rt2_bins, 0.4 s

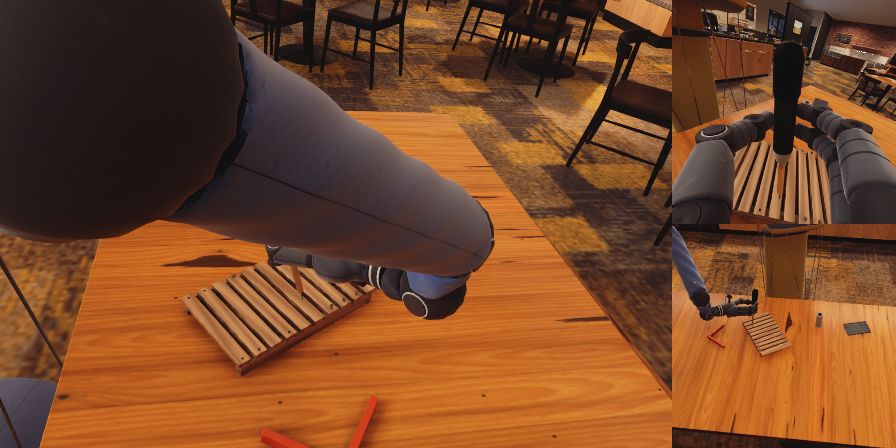R 575 -389 236, -26 94 -21, 95 29 14, 23, tips 0 -22 177, 15 23 178, -15 23 178. Base. Camera 274 -962 708, 46 67 -58, 86 -50 10

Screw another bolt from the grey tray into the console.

0 128 105 123 152 155 127 242 128 128 128 128 128 128 128 128 128 128 128 128
